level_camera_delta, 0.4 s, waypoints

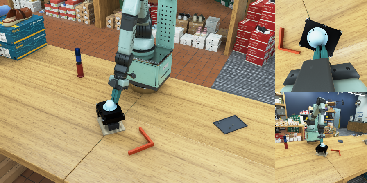R -118 839 1141, -23 93 -28, -77 0 64, 6. Camera 973, 0 57 82, 100 0 0

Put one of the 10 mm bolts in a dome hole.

R500499500500500500515
